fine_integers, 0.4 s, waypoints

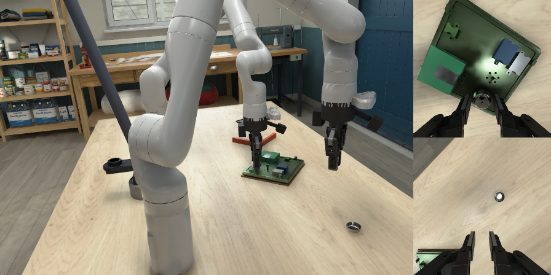R 476 -241 912, 0 0 -100, -65 -76 0, 25. L 357 34 810, 0 -2 -100, -18 -98 2, 40. Camera 71 -945 1265, 12 93 -34, 99 -16 -7
47553,-24058,91166,29421,-10901,50,2469,35736,3448,80970,31117,-2874,-53,3958

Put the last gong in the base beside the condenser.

47762,-25445,90086,29934,-9432,67,4569,35821,3486,81801,31120,-2873,-39,3960
